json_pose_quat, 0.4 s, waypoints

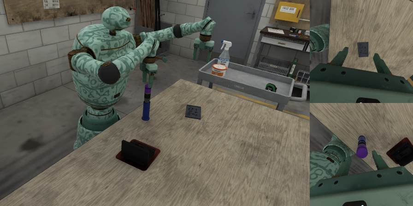R 421 -58 236, 0 0 -100, 86 -51 0, 62. L 564 321 310, 0 0 -100, 100 9 0, 76. Base. Camera 1035 -1034 784, -43 75 -50, 84 53 9
{"right": {"position": [0.421, -0.058, 0.236], "rotation": [0.002, -0.868, -0.496, 0.002], "gripper": 0.062}, "left": {"position": [0.564, 0.321, 0.310], "rotation": [0.001, 0.674, 0.739, 0.001], "gripper": 0.076}, "base": [0.000, 0.000, 0.000]}

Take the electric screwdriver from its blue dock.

{"right": {"position": [0.426, -0.056, 0.164]}, "left": {"rotation": [0.000, 0.674, 0.739, 0.001]}}
